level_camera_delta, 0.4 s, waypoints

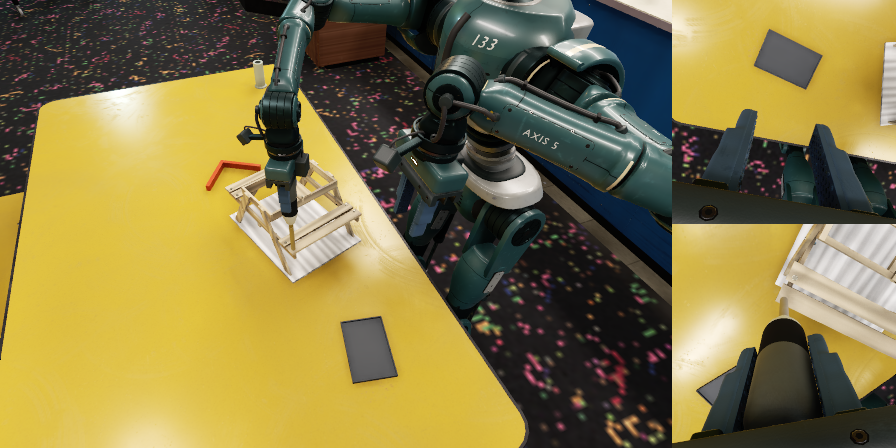R -98 620 699, 0 100 0, 19 0 98, 36. L 110 462 483, -14 99 -1, -37 -5 93, 40. Base. Camera 885, 0 70 71, 100 0 0

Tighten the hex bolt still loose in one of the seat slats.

R499502500500439500464 L500500500 B500500500
